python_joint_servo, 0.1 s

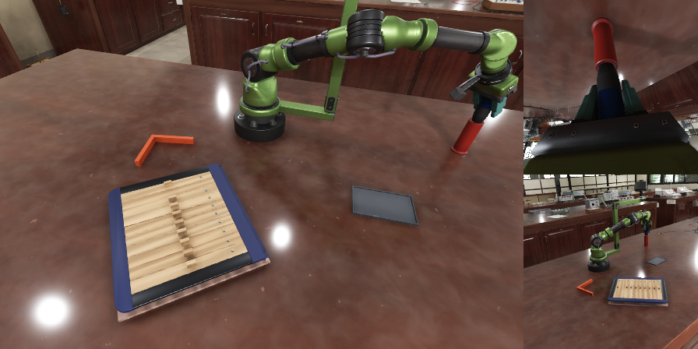R joints -62 63 65 63 -59 57 -35, -88 641 145, -38 43 -82, -75 -66 0, 40. Camera 785 231 508, -72 -20 -66, -29 96 2
arm.servo_j([-1.079, 1.100, 1.136, 1.094, -1.021, 0.997, -0.609])
arm.gripper.move(0.040)

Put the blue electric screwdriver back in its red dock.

arm.servo_j([-1.079, 1.099, 1.136, 1.095, -1.022, 0.995, -0.608])
arm.gripper.move(0.058)
